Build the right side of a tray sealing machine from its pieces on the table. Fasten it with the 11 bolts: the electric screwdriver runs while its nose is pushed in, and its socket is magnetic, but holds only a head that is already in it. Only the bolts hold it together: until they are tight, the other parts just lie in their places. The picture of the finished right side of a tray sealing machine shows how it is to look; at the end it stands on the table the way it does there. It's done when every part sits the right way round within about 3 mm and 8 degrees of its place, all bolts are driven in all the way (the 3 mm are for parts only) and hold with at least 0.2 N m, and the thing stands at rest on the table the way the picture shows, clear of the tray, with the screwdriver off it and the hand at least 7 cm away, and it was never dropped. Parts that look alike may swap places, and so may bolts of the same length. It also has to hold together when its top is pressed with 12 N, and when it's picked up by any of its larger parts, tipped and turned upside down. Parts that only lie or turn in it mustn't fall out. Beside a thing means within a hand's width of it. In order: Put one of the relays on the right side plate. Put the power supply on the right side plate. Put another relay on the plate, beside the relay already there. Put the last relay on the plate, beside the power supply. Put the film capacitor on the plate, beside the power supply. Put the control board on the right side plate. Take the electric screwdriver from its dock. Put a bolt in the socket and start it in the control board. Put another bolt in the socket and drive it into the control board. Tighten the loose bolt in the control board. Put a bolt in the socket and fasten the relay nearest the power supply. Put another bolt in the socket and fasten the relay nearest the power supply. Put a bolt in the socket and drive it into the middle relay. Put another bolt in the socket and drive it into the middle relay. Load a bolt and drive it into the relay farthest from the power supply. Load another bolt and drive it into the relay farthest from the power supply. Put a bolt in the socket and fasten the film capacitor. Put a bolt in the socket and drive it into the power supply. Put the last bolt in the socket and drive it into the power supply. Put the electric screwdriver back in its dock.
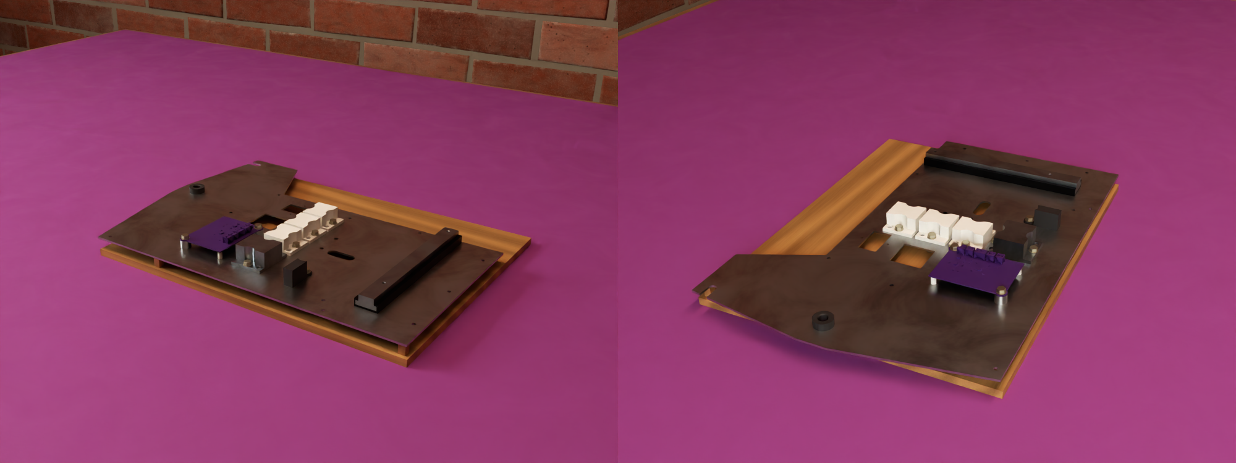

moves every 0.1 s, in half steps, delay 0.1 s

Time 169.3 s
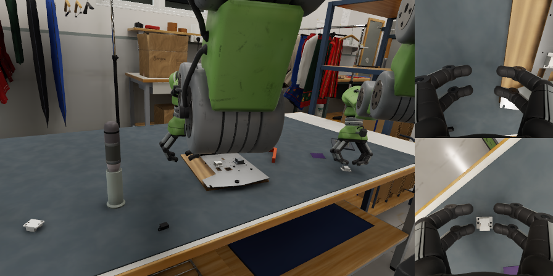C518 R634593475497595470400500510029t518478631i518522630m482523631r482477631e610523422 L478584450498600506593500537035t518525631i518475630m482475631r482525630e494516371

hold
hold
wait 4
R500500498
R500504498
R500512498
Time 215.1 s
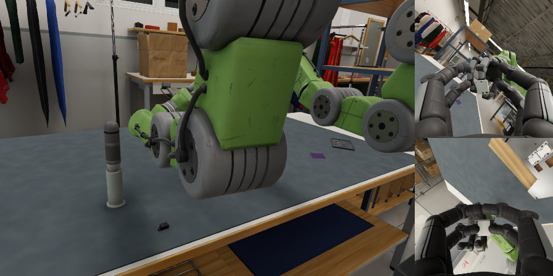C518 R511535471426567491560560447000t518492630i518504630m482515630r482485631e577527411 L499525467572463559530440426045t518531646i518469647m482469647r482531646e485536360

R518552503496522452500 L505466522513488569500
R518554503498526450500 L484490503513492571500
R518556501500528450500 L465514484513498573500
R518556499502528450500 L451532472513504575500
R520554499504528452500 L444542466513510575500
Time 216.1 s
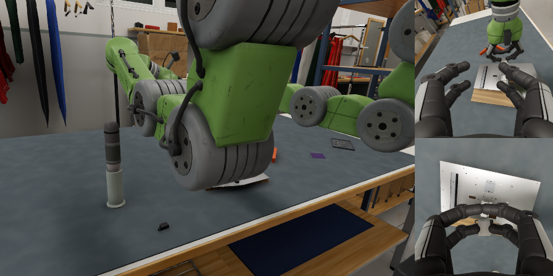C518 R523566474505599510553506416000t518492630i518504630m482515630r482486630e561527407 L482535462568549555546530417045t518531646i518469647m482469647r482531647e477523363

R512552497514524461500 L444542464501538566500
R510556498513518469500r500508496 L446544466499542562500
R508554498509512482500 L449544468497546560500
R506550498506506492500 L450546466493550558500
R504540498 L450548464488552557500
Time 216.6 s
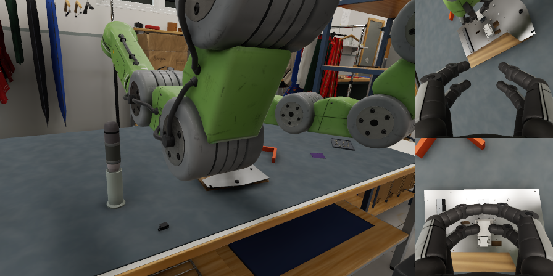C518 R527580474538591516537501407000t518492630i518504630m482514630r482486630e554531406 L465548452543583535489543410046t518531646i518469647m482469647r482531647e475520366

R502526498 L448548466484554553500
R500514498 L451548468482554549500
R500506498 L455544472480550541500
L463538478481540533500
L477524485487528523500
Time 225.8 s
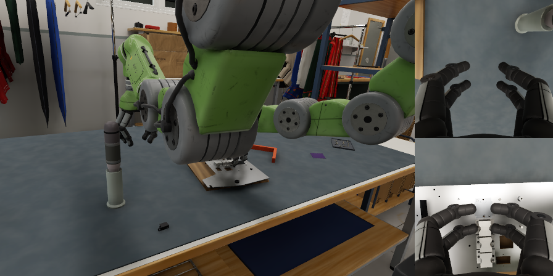C518 R527594475536593510535497406020t518482631i518518631m482519631r482482631e554535409 L445565440500600499422499437046t518531646i518469647m482469647r482531647e477524373

hold
hold
Rr500501500
Rm500504502
hold
Rm500503502
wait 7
Lt500504501i500496501m500497501r500503501
Rm500502502 Lt500516504i500485503m500485503r500515503
Lt500530503i500470502m500470502r500530502
Lt500534499i500464499m500464499r500536499
Li500472497m500472497r500527497
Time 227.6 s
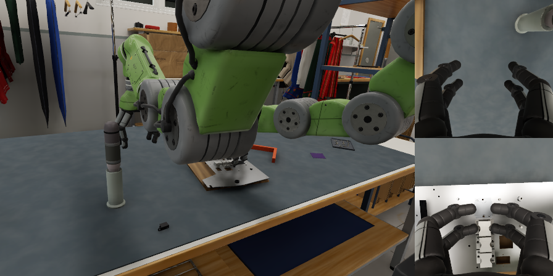C518 R527594475536593510535497406020t518482631i518518631m482518631r482482631e554535409 L445565440500600499422499437091t518555650i518447650m482447650r482553650e477524373

Lt500513497
hold
hold
hold
hold
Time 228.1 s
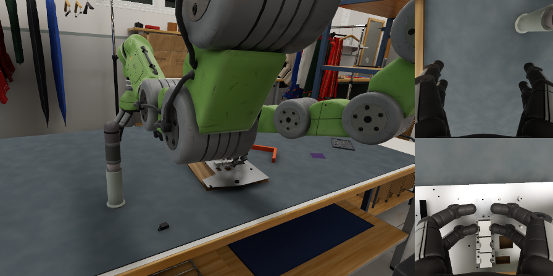C518 R527594475536593510535497406020t518482631i518518631m482518631r482482631e554535409 L445565440500600499422499437126t518574647i518426647m482426647r482573647e477524373

R502500498 Lr500501500
R502494498
R502486498
R502472498m500502502
R500460498m500499499
R502458496m500498498
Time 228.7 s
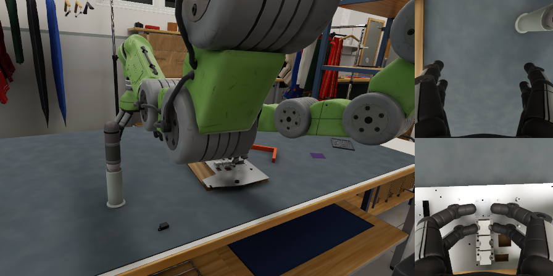C518 R527591474536593511535497406020t518482631i518518631m482520633r482482631e554534409 L445565440500600499422499437126t518574647i518426647m482426647r482574647e477524373

R502462498
R502472498
R500484498
hold
hold
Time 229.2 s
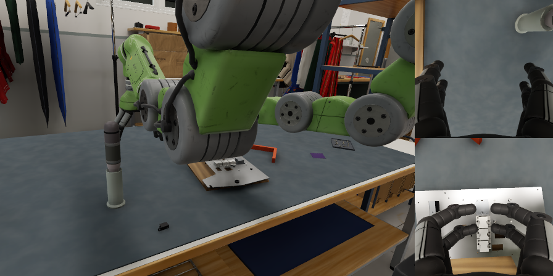C518 R527583474536593511535498406020t518482631i518518631m482518631r482482631e554531408 L445565440500600499422499437126t518574647i518426647m482426647r482574647e477524373

R502498498
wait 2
B500498500
B500492500
B500484500
B500475500
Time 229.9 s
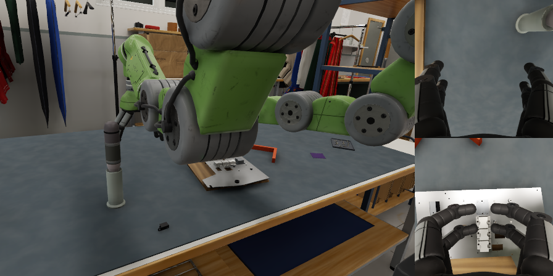C518 R528583475536593511535497406020t518482631i518518631m482518631r482482631e555530409 L445565440500600499422500437126t518574647i518426647m482426647r482574647e478524374

B501467500
B501459501
B501452501
B501447500
B501443500
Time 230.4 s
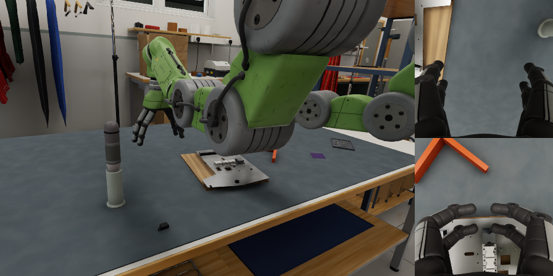C518 R545583485536593511535497406020t518482631i518518631m482518631r482482631e572531419 L462565451500600499423500437126t518574647i518426647m482426647r482574647e495524384

B500438500
B501435501
B501434501
B501434500
B501434500
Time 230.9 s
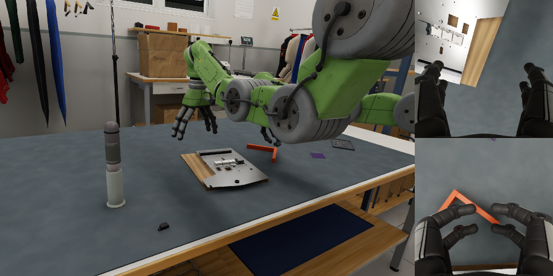C518 R574583502536593511535497406020t518482631i518518631m482518631r482482631e600530437 L491565468500600499423499437126t518574647i518426647m482426647r482574647e524524401

B501436500
B501439501
B501444501
B500449500
B500455500
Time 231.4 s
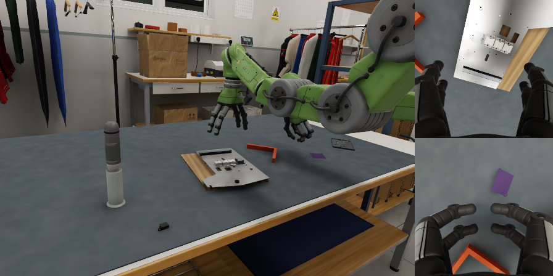C518 R603583520536593511535497406020t518482631i518518631m482518631r482482631e629530454 L520565486500600499423499436126t518574647i518426647m482426647r482574647e553524419

B501461500
B501469500
B500477500
B500486500
hold
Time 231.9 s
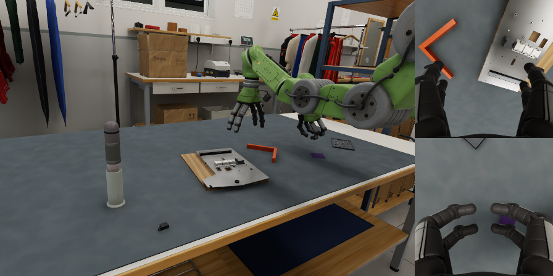C518 R620583530536593511535497406020t518482631i518518631m482518631r482482631e646530464 L537565496500600499423499436126t518574647i518426647m482426647r482574647e569524429

hold
hold
hold
hold
hold
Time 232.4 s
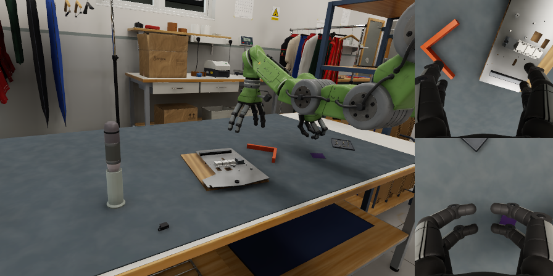C518 R620583530536593511535497406020t518482631i518518631m482518631r482482631e647530465 L537565496500600499423500436126t518574647i518426647m482426647r482574647e570524429

hold
hold
hold
hold
hold
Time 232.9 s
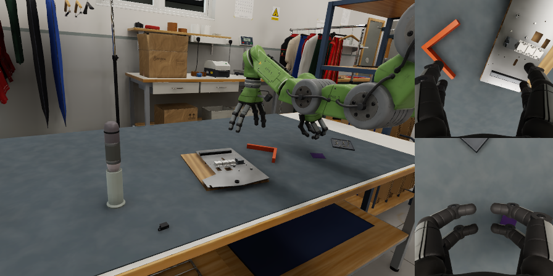C518 R620583531536593511535497406020t518482631i518518631m482518631r482482631e647530465 L538565496500600499423499436126t518574647i518426647m482426647r482574647e571524430

hold
L500498494500496500500t500494500i500506500m500506500r500494500
L495498484500490500500t500489500i500511500m500511500r500489500
L489500468500478500500t500489500i500511500m500511500r500489500e499498478
L480504451502464500500t500491499i500510499m500510499r500490499
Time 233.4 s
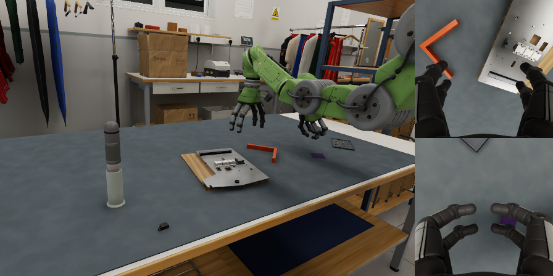C518 R620583531536593511535497406020t518482631i518518631m482518631r482482631e647530465 L537565494500600499426499432114t518565647i518435647m482435647r482565647e570524429

L471508435502450502500t500494499i500510499m500510499r500490499
L465512423500440500500t500495500i500511500m500510500r500489500
L458508418500434500500t500495500i500512500m500511500r500488500
L456508418500434500500t500493500i500512497m500512497r500488497
L456508420500432500500t500492500i500512493m500511494r500488493
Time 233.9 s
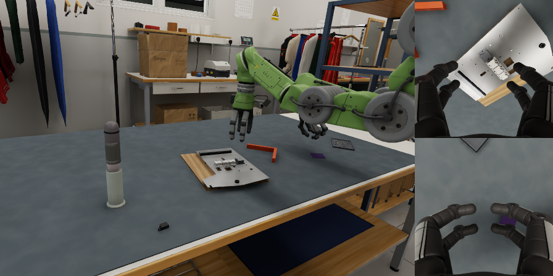C518 R620583531536593511535497406020t518482631i518518631m482518631r482482631e647529465 L528568475500600501470501404086t518554646i518452647m482451647r482548647e570527415

L454508422502432500500t500491500i500513486m500512487r500487486
L452510422502434500500t500491497i500512487m500512487r500488487
L450510420500434500500t500491494i500510492m500511491r500490492
L448510420500434498500t500491490i500510497m500511496r500490497
L448510418502434498500t500488487i500506499m500509498r500494499
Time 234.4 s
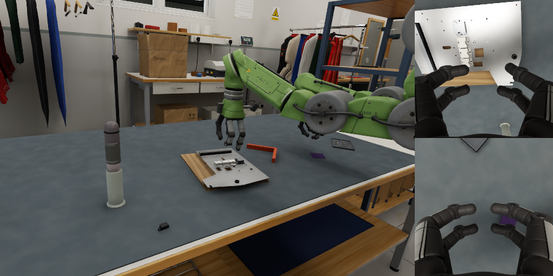C518 R620583531536593511535497406020t518482631i518518631m482518631r482482631e647529465 L515570454499600502534503406052t518539642i518472631m482471631r482529631e570529402

L448508418502434500500t500490490i500506499m500506499r500494499
L448508418502434500500t500492495i500504500m500504500r500496500e487506471
L446508418502434500500t500495499
L444508418502434500500t500495500
L444508416502434500500
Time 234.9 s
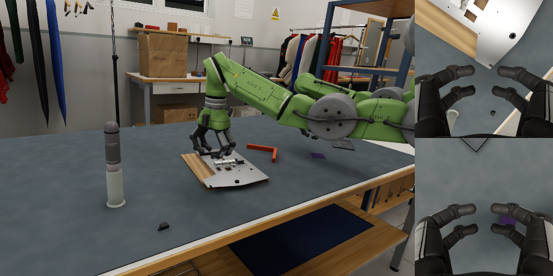C518 R620583530536593511535497406020t518482631i518518631m482518631r482482631e647530465 L500573431498600505583504444030t518525631i518479631m482479631r482521631e567529392

L446508414502434498500t500495499i500504498m500503498r500496498
L446506414502434498500t500494498i500508496m500508496r500492496
L444506412502434500500t500492497i500511495m500511495r500489495
L442506412502434500500t500501501i500496502m500497502r500503502e467500475
L444508410502434500500i500493503
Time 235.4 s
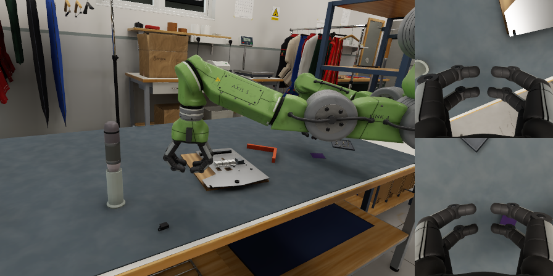C518 R620583531536593511535497406020t518482631i518518631m482518631r482482631e647530465 L485576408497600506600502504013t518516628i518488627m482488627r482512627e560527385

L448508412502438500500
L456506420502446500500
L469504437500458500500
L480500459500472500500r500501500
L491498480500486502500
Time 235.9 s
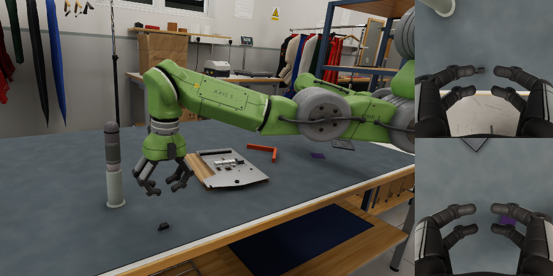C518 R620583530536593511535497406020t518482631i518518631m482518631r482482631e647530465 L472578387496600506585500552025t518521630i518480630m482480631r482520631e551525377

L498498494
hold
L502496500500500500500
hold
hold
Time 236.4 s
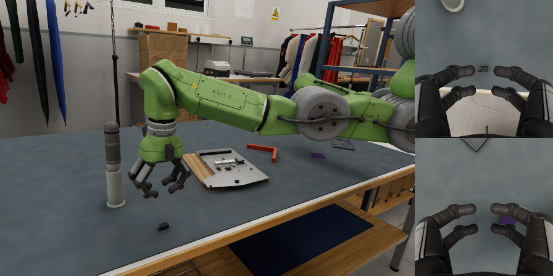C518 R620583531536593511535497406020t518482631i518518631m482518631r482482631e647530465 L471578386496600506583500555025t518521630i518480630m482480631r482521631e550525376

hold
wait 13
L502500500
L502508500
L502518502
L504534502
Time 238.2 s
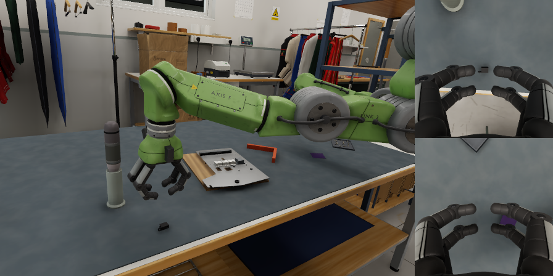C518 R620583530536593511535497406020t518482631i518518631m482518631r482482631e647530465 L471580386496600506583500555025t518521630i518480630m482480631r482521631e550525376

L504548504500498502500
L502552504
L502548502
L502534502
L502518500
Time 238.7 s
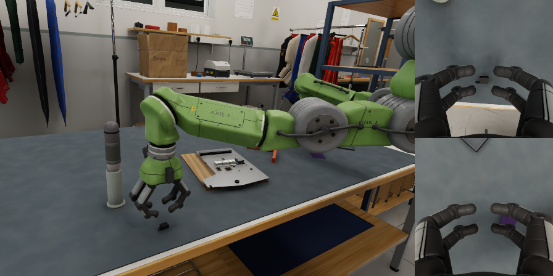C518 R620583530536593511535497406020t518482631i518518631m482518631r482482631e647530465 L472593387496600506583500556025t518521630i518480630m482480631r482521631e550530377

L502506500
L504500500500498500500
hold
hold
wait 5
L502502500
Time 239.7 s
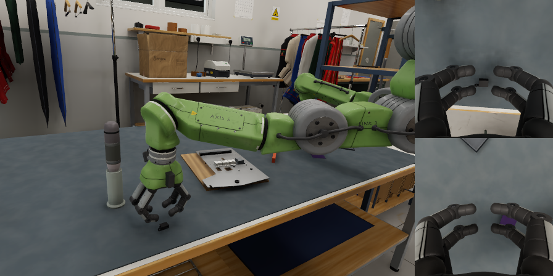C518 R620583530536593511535497406020t518482631i518518631m482518631r482482631e647530465 L472594387496600506582500557025t518521630i518480630m482480631r482521631e551531377

L502506500502500500500
L502512498
L502520498504500502500
L502520500
L504514500
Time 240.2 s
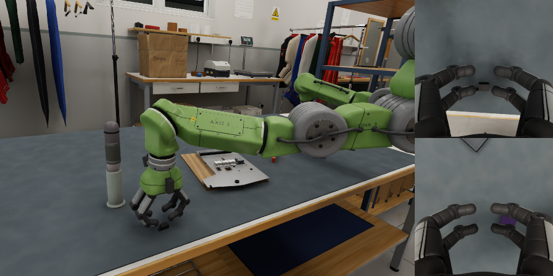C518 R620583530536593511535497406020t518482631i518518631m482518631r482482631e647530465 L471598387495600508582499557025t518521630i518480630m482480631r482521631e551533376

L502506500
hold
hold
Lt500498500i500501500m500501500r500499500
Lt500494500i500505500m500505500r500495500
Lt500495500
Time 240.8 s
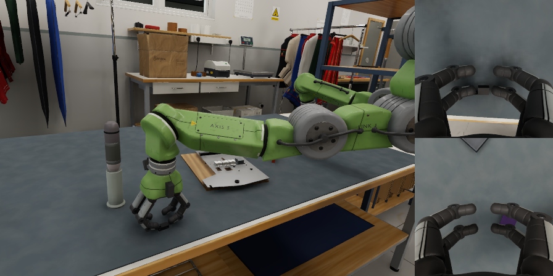C518 R620583530536593511535497406020t518482631i518518631m482518631r482482631e647530465 L471600387495600508582500557023t518520630i518480630m482480631r482520631e551534376

Lt500496500i500505500m500505500r500495500
Lt500497500i500505500m500505500r500495500
Li500505500m500500499r500500499
Lt500497500i500505500m500500499r500500499
Lt500497500i500505500
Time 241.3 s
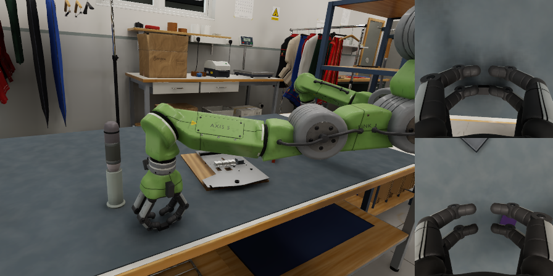C518 R620583530536593511535497406020t518482631i518518631m482518631r482482631e647530465 L471600387495600508582500557009t518513631i518488630m482484631r482516631e551534376

Lt500496500i500505500
Lt500496500i500505500
Lt500497500i500504500
Lt500497500
Lt500496500
hold
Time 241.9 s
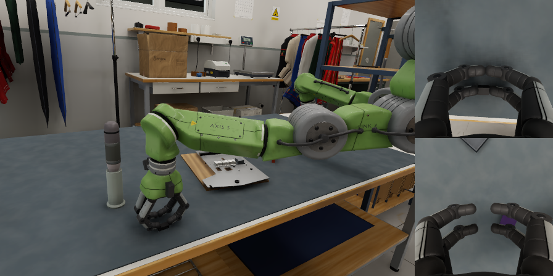C518 R620583530536593511535497406020t518482631i518518631m482518631r482482631e647530465 L471600387495600508582500557000t518508631i518494631m482484631r482516631e551534376

Lt500500499i500503498m500503499r500497499
Lt500498497i500507496m500506497r500493497
Lt500496495i500511493m500510495r500490495
Lt500495496m500510495r500490495
Lt500496498i500507496m500506498r500493497
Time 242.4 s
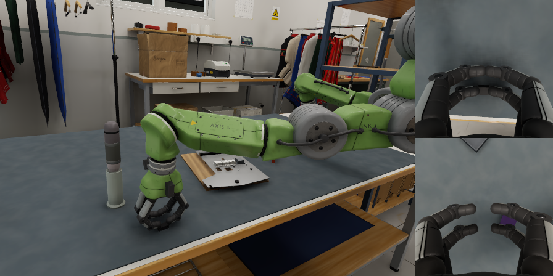C518 R620583530536593511535497406020t518482631i518518631m482518631r482482631e647530465 L471600387495600508582500557000t518507630i518496630m482486629r482515630e551534376

Lt500496498i500507496m500506498
Lt500495497i500508495m500507497r500492496
Lm500508496r500491495
Lt500495496i500509494
hold
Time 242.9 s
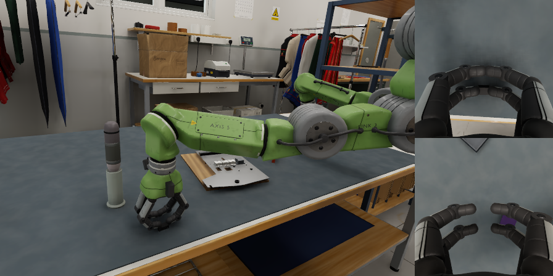C518 R620583530536593511535497406020t518482631i518518631m482518631r482482631e647530465 L471600387495600508582500557000t518507630i518496630m482486629r482514630e551534376

hold
hold
Lm500508496
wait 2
Lr500492496
L502494500
L502488500
L504478500502500500500
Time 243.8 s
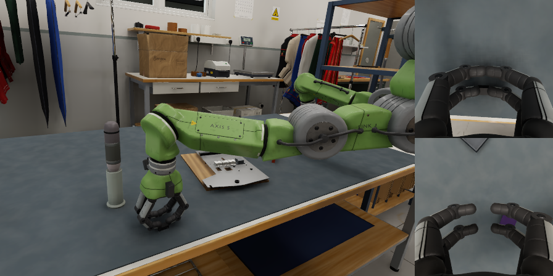C518 R620583530536593511535497406020t518482631i518518631m482518631r482482631e647530465 L471600387495600508582500557000t518507629i518496629m482487629r482513629e551534376

L504466500
L504460506506502502500
L507460514514506501500
L511468526526512501500e506500490
L516478537538518502500
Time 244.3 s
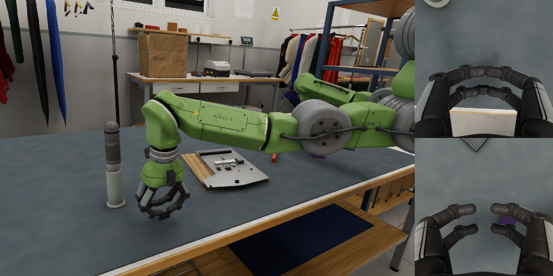C518 R620583530536593511535497406020t518482631i518518631m482518631r482482631e647530465 L472592389494599514584497555000t518507629i518496629m482487629r482513629e552531376

L518488545546522506500
L518490551550524508500
L520492553552522510500
L522490553553520512500
L522490551553520514500
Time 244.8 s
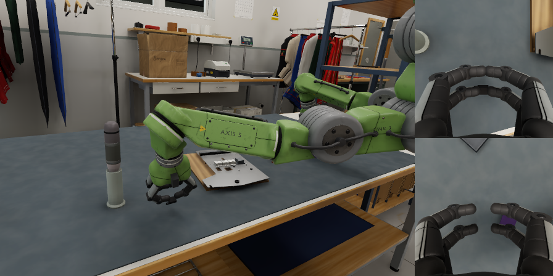C518 R620583530536593511535497406020t518482631i518518631m482518631r482482631e647531465 L476588403495585553593484533000t518507629i518496629m482487629r482513629e556534372

L520492551553520516500
L520496551553516518500
L520496551553514520500
L520498547551512520500
L518502541547510518500
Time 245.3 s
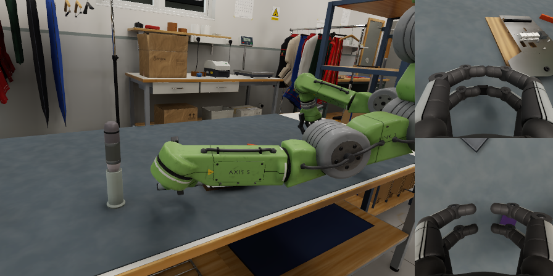C518 R620583530536593511535497406020t518482631i518518631m482518631r482482631e647531465 L481585418496550587599490510000t518507629i518496629m482487629r482512629e559541370

L513510531537508514500
L509520522525504511500
L507528512514502505500
L506532506
L504526502
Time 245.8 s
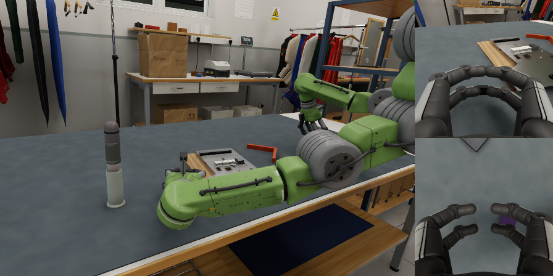C518 R620583530536593511535497406020t518482631i518518631m482518631r482482631e647531465 L484589426498523597600500502000t518507629i518496629m482487629r482512629e556546370

L504520500
L502510498
L502504498
hold
L502504500
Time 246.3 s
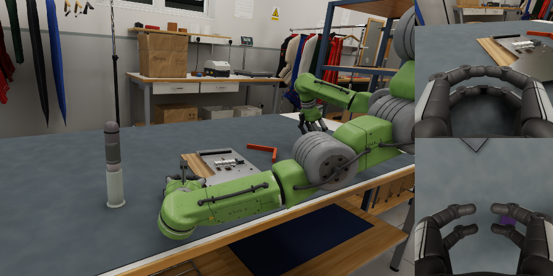C518 R620583530536593511535497406020t518482631i518518631m482518631r482482631e647531465 L484593426498522598600500502000t518507629i518496629m482487629r482512629e554547370

hold
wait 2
Lt500495497
Lt500499499i500504497m500504498r500496498
Lt500508501i500491500m500496500r500504500
Lt500515501i500481501m500489501r500510501
